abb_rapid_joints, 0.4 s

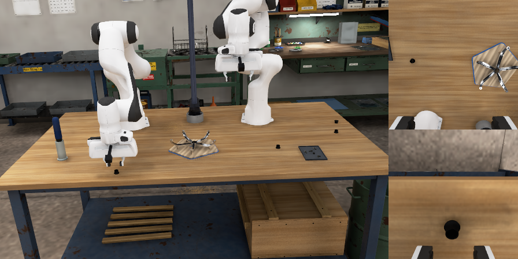R joints 1 33 0 119 0 28 1, 644 -350 808, 0 0 -100, 0 -100 0, 42. L joints 9 -17 11 132 4 64 18, 488 198 1121, 0 0 -100, 0 -100 0, 80. Camera 2078 5 1493, -93 -1 -36, 1 100 -4
T_ROB_R: MoveAbsJ [0.9,32.9,0.0,118.8,0.0,28.2,0.9], vmax, fine, tool0;
T_ROB_R: g_MoveTo 42.0;
T_ROB_L: MoveAbsJ [9.0,-17.0,10.9,132.4,3.5,64.3,17.9], vmax, fine, tool0;
T_ROB_L: g_MoveTo 80.0;

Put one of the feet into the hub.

T_ROB_R: MoveAbsJ [1.1,36.4,-0.1,117.3,-0.1,26.3,1.0], vmax, fine, tool0;
